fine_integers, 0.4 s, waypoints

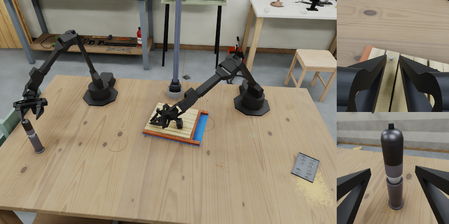R 473 -664 166, 91 33 -26, 34 -94 0, 60. L 318 -100 49, -5 -77 -63, -100 3 4, 17. Camera 1300 84 1005, -74 -7 -66, -10 100 0
47317,-66447,16571,-23003,-4065,-17672,5992,31768,-9983,4912,16657,-16897,7461,1705

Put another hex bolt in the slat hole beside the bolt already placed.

47309,-66345,16609,-22961,-4087,-17588,5991,31961,-9558,5518,16601,-16959,7458,1704
